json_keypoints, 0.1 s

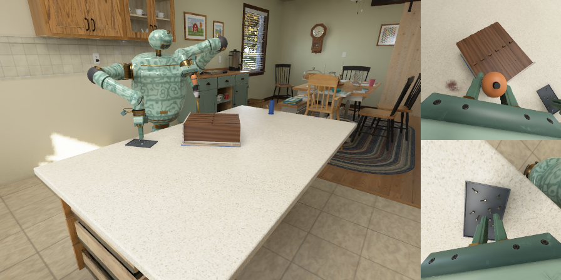R 557 -196 799, 0 0 -100, -98 19 0, 14. L 455 154 1055, 53 27 -80, 34 -93 -9, 35. Base. Camera 1854 -268 1240, -88 33 -35, 35 94 0
{"right": {"points": [556.9, -196.0, 918.8, 573.6, -199.3, 798.8, 540.4, -192.8, 798.8]}, "left": {"points": [391.4, 121.7, 1151.5, 464.2, 128.7, 1052.5, 445.3, 180.1, 1057.5]}, "base": [0.0, 0.0, 0.000]}

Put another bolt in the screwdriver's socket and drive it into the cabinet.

{"right": {"points": [556.8, -196.0, 919.0, 573.6, -199.3, 799.1, 540.4, -192.8, 799.0]}, "left": {"points": [395.9, 131.3, 1153.4, 461.3, 151.2, 1054.2, 454.4, 170.0, 1055.5]}, "base": [0.0, -0.1, 0.000]}
